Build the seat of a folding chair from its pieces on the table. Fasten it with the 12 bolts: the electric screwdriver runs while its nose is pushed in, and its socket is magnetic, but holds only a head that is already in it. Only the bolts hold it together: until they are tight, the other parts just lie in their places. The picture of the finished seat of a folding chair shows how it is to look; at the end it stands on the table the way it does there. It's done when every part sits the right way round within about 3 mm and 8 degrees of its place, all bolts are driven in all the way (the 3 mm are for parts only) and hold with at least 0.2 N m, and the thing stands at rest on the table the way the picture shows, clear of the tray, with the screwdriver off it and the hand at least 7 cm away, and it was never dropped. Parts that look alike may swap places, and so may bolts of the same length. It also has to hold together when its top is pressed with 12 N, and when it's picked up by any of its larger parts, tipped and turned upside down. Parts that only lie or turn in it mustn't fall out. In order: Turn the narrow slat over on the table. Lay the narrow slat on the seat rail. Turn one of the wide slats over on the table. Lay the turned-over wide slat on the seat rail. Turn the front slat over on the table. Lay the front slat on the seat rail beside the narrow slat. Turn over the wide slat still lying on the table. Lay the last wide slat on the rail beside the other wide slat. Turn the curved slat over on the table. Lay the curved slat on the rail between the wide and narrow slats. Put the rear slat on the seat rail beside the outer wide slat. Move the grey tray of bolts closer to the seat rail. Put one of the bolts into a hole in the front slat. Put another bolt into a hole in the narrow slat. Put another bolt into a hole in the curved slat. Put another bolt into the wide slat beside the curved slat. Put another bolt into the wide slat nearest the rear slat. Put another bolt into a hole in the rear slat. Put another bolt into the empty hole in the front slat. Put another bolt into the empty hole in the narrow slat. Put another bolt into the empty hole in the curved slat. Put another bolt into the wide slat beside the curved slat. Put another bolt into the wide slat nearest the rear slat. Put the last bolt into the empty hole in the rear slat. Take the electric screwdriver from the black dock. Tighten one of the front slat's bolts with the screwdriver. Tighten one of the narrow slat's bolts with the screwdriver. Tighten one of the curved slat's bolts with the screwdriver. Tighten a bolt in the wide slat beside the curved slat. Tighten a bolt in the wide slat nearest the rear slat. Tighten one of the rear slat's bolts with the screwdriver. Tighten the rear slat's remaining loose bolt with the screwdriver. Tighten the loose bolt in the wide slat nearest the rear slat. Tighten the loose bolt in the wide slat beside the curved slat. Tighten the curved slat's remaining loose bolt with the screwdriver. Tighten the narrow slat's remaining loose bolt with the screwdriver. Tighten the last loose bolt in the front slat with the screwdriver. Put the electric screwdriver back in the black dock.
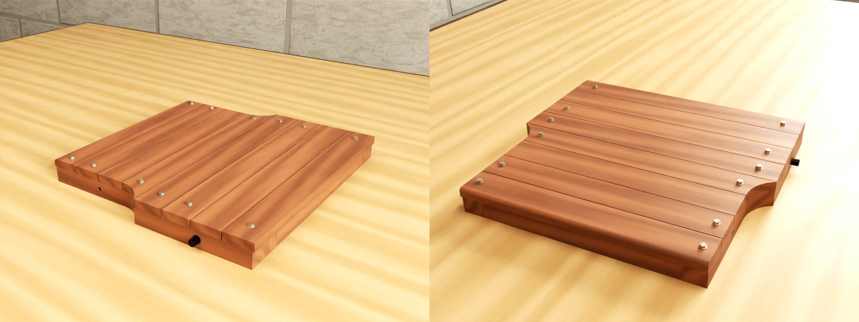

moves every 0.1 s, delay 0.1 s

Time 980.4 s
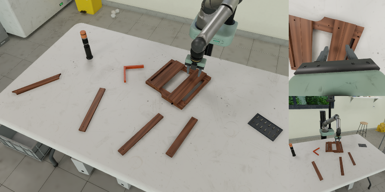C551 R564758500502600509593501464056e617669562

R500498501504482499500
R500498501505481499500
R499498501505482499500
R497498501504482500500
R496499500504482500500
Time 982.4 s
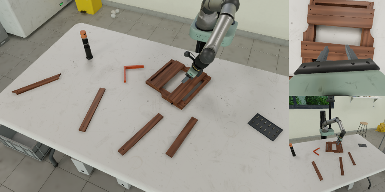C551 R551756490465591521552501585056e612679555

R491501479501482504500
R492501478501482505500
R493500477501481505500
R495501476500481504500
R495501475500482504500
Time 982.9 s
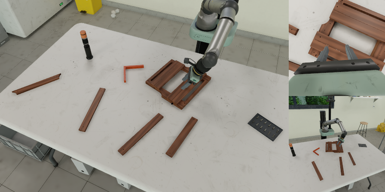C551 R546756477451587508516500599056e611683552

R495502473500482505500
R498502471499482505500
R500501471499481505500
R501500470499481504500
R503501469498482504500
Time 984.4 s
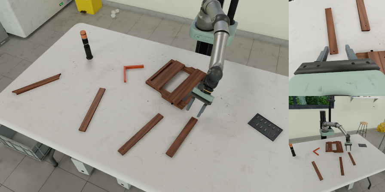C551 R554760430455573448424500566056e601701546

R502507496
hold
hold
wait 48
R500501500
R500508500
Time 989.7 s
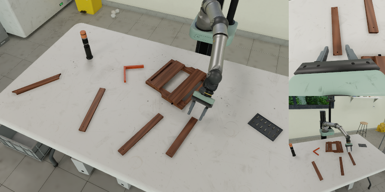C551 R556763426459571443419501559056e601703545

R500516500
R500519500
R500515500500499500500
R500509500
hold
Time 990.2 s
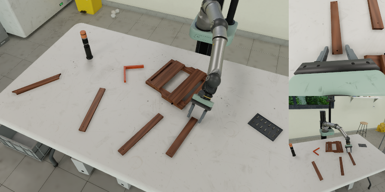C551 R556770426459571443419501559056e601706545

R500500500
R500500500500500500466
hold
hold
hold
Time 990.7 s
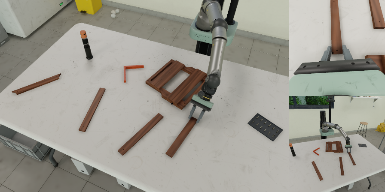C551 R556771426459571443419501558035e601707544

hold
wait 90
R500492501
R501481502501501499500e504489502
R505470509503504497500
R510464517506507494500
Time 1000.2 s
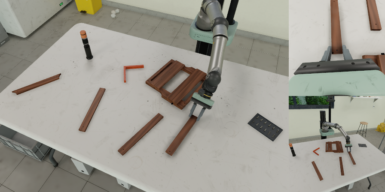C551 R557766427459572444420501560035e601704545

R514460525509509492500
R516460528510510491500
R518462529510510490500
R518466530510511490500
R518469531510511489500
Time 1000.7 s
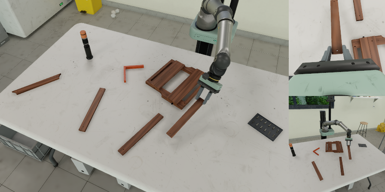C551 R565745441464586464432502573035e604689550

R519469532510511488500
R519468532510511488500
R519470531509511487500
R520472531508512487500
R519473532508512487500
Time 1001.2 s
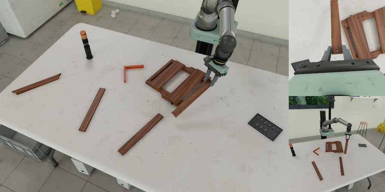C551 R576728458480597486449502586035e603680554

R520475531507511486500
R520477530506511486500
R521478529506511486500
R522479529506511486500e500479516
R522481529505512485500
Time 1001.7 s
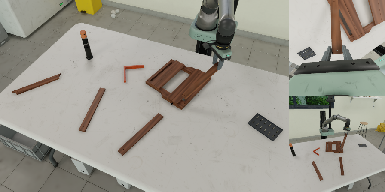C551 R586716473502600499466501594035e601668561

R522482528504512485500
R521485527503511485500
R522487527502511485500
R522489527502511485500
R521492526501511485500
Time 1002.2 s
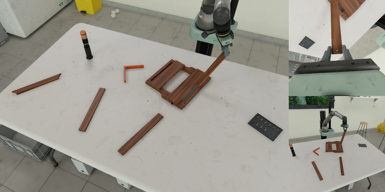C551 R599706490533594502490501600035e600654575

R520496525501511485500
R520498526500511485500
R520500526499511486500e504481532
R520500526499511486500
R520502525498511485500
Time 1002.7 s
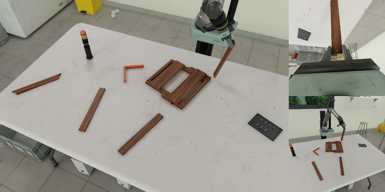C551 R609704502555583494510501600035e601641592

R518504525497511485500
R519506525497511486500
R519508525497510486500
R519510525496510486500
R518513524495511487500
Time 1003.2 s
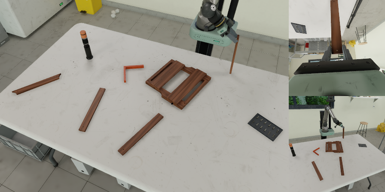C551 R621707518574562474533500594035e601634610

R505512523496508490500
R485510521498504495500
R471508518501502500500
R467507517503500505500
R465508516504500507500
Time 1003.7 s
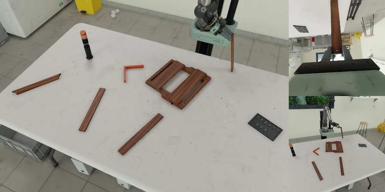C551 R616713529577552463543500590035e601632619

R465510516504500508500
R466511516504500509500
R466512516504500509500
R466515516504499509500
R467517516504500508500
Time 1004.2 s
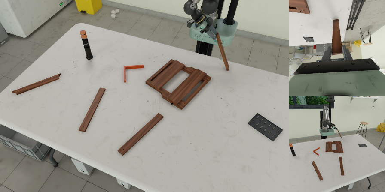C551 R599718537569564467543500590036e599632620

R470520515504500508500
R471522515504500509500
R472524514505500509500
R473526513505500508500
R476528512504500508500
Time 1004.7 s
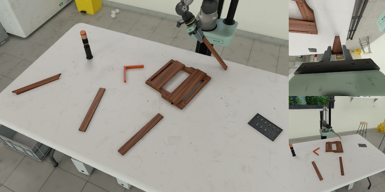C551 R582729545559576472543500590036e595633617

R479530510504500508500
R482532508504500508500
R484534506504499508500e494507480
R485535506504500508500
R487535506503500507500
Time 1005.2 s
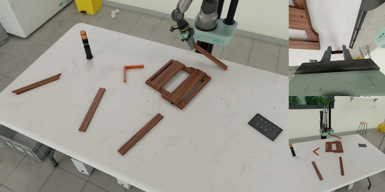C551 R570748551547585478542500591035e591636609

R489531504503500506500
R493524502503500506500
R496519501502500506500
R497518502502500505500
R497518502502500504500
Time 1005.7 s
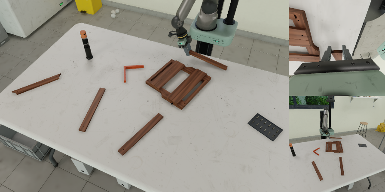C551 R565762552538591482542501591035e588639600

R498517502502500503500
R498516501501500503500
R499514500
R499509501
hold
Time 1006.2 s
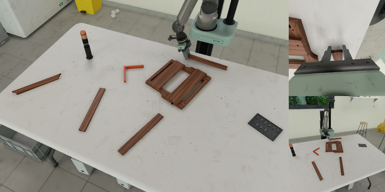C551 R564771553534593483542501591035e585643595

R500500500
hold
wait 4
R500500500501500500519
hold
R500500500500500500500
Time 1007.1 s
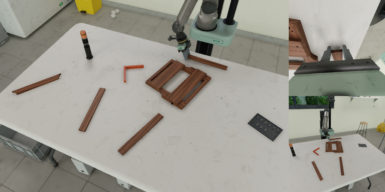C551 R564771553534593484542500591053e585643594

hold
hold
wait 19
R500498500
R500492500
R502486499500500501500
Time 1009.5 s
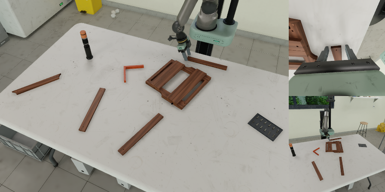C551 R564771553534593484542500591054e585643595

R508486496502500504500
R516488492504500508505
R525490488506500513500e535491508
R531491486508500516497
R533493485508499517500
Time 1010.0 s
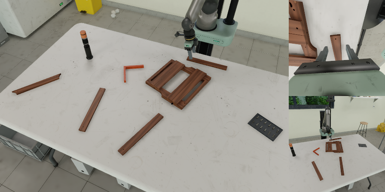C551 R573764549519598490542500591058e596638600

R528495486507499515500
R519502491505500510500
R509508496502501505500
R503506499
hold
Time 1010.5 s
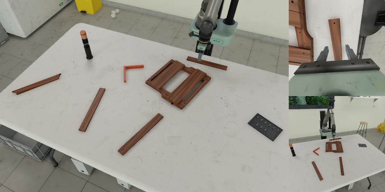C551 R583764544500600499542501591056e610638599

hold
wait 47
R501501500
R503509499501499500500
R505517498
R503518497
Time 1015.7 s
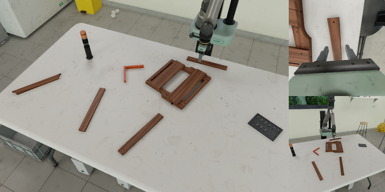C551 R585767544500600500541500591056e610639597

R500515499
R500509500
R500503500
hold
R500500500500500500466
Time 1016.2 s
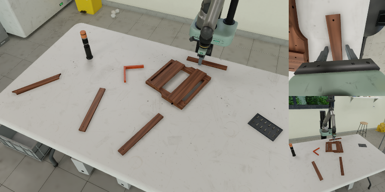C551 R585772544500600500541500591056e610641592

hold
hold
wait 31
R500499500
R499492500
R499484499
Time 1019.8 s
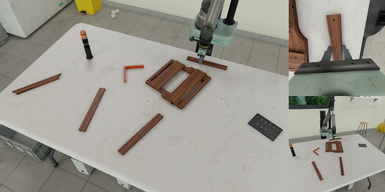C551 R585772544500600500541500591035e610641592

R499480495500497500500
R499481489500494500500
R498481480500489500500
R498481474500485500500
R498483470500483500500e501504491
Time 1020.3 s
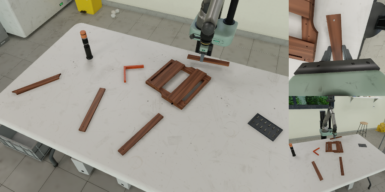C551 R584761537500600500529500596035e610639597

R497486470500483500500
R497489470500483500500
R497491471499483500500
R497494471499483500500
R497497472500484500500
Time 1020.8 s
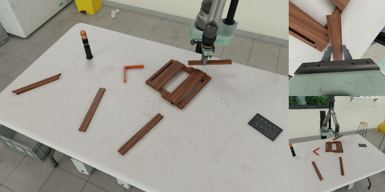C551 R583755521500600500496500600035e609642590

R497499478500488500500
R499500485499491500500
R499500492
hold
R500500500500500500500
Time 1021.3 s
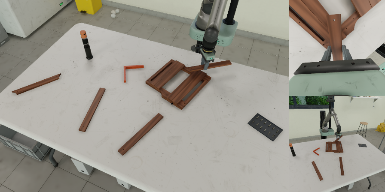C551 R582754512500600499479501598035e607646584

hold
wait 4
B500494500
B500483500
B500471500
B500461500
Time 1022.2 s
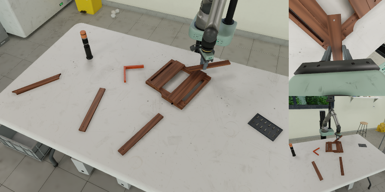C551 R579755514500600500479500598035e604646585

B500452500
B500444500
B500439499
B500437499
B500436500
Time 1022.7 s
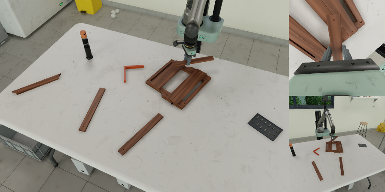C551 R554754525500600499479500598035e579646597

B500438500
B500442500
B500447500
B500455500
B500465500
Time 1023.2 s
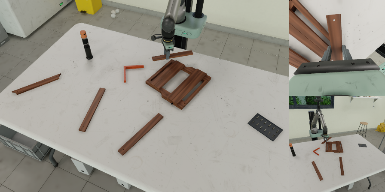C551 R524754539500600499479501598035e549646611

B501476500
B501487500
hold
hold
hold
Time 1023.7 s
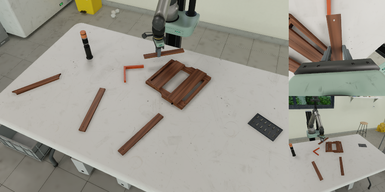C551 R513754544500600499479501598035e538646615

hold
hold
hold
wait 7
R500500498500499500500
R499501491500495500500
